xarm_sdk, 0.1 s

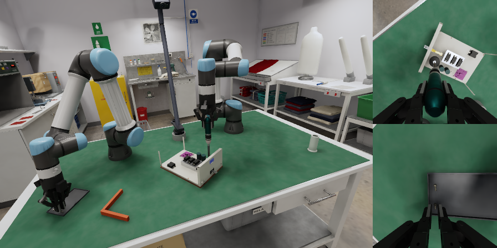R 456 -645 800, 10 -6 -99, -84 54 -12, 12. L 425 58 1024, 1 -2 -100, -54 -84 1, 30. Camera 1167 -251 1360, -89 24 -38, 29 95 -8
right.set_servo_cartesian([456.1, -644.9, 799.9, -173.0, 0.1, -122.6])
right.set_gripper_position(120)
left.set_servo_cartesian([424.8, 57.5, 1023.8, 179.4, -1.0, -32.9])
left.set_gripper_position(296)

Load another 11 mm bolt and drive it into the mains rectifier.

right.set_servo_cartesian([456.1, -644.9, 797.4, -173.0, 0.1, -123.6])
left.set_servo_cartesian([424.8, 57.5, 1024.2, 179.5, -1.0, -32.9])
left.set_gripper_position(198)
